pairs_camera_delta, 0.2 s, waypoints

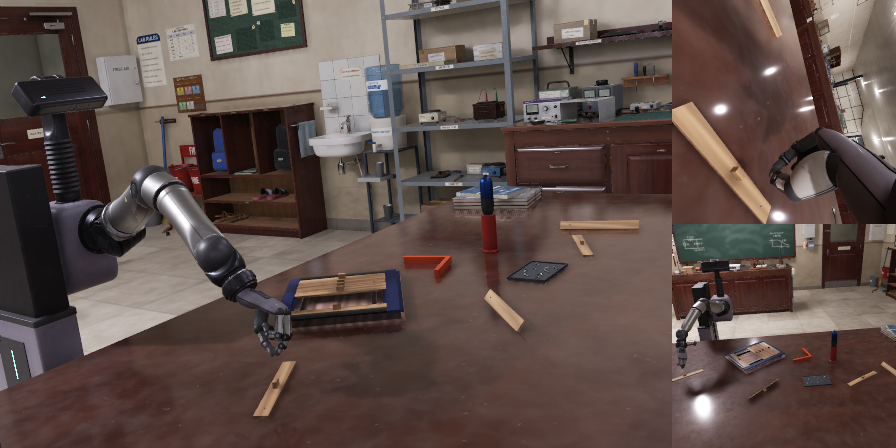R -106 221 1239, 7 99 -13, 96 -10 -27, 0, tips 14 35 101, 15 42 101, 5 37 60, -8 34 54. Base. Camera 526, -11 -97 -20

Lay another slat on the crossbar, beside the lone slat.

position x=-2 y=+17 z=+11 rotation rx=-0.7 ry=-1.9 rz=+0.7 grip=+6 thumb thumb_x=-2 thumb_y=-10 thumb_z=+4 index index_x=-3 index_y=+11 index_z=+5 middle middle_x=+0 middle_y=+0 middle_z=+0 ring ring_x=+0 ring_y=+0 ring_z=+2 | base forward=-1 left=+0 turn_left=+0.0
